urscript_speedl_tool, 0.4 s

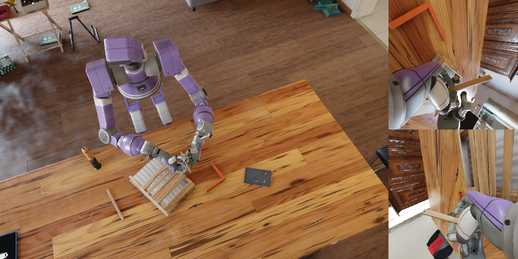R -138 1454 713, 98 -21 -4, 17 86 -47, 13, tips 17 27 107, 17 67 108, 6 43 74, -10 40 66. L -160 1466 724, -75 -20 -63, -17 -86 48, 3, tips 18 -34 106, 19 -58 107, 6 -45 63, -10 -43 56. Base. Camera 2397, -6 84 53, 100 7 0

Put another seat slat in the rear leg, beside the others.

speedl(in_tool([0.027, -0.015, -0.074, 0.00, -0.03, -0.02]), a=5) # right
rq_move(220) # right
set_thumb([0.000, 0.000, 0.000]) # right
set_index([0.000, 0.000, 0.000]) # right
set_middle([0.000, 0.000, 0.000]) # right
set_ring([0.000, 0.000, 0.000]) # right
speedl(in_tool([0.006, -0.004, -0.052, 0.07, -0.08, 0.05]), a=5) # left
rq_move(254) # left
set_thumb([0.000, 0.000, 0.000]) # left
set_index([0.000, 0.000, 0.000]) # left
set_middle([0.000, 0.000, 0.000]) # left
set_ring([0.000, 0.000, 0.000]) # left
set_base([0.000, 0.000, 0.000])
